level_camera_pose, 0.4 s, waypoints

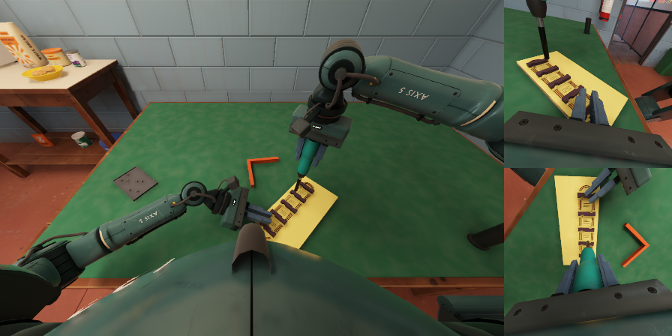R 140 298 303, -1 100 1, -86 -1 51, 35. L 42 448 216, 91 38 -13, -16 5 -99, 9. Base. Head 0 48. Camera 511, 0 74 67, 100 0 0
R535575326499600501414499551035 L511612304591538487484505401009 B500500500 E500500

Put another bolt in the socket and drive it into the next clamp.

R543581327499600501414499551001 L524615293574562475467500405009 E499500
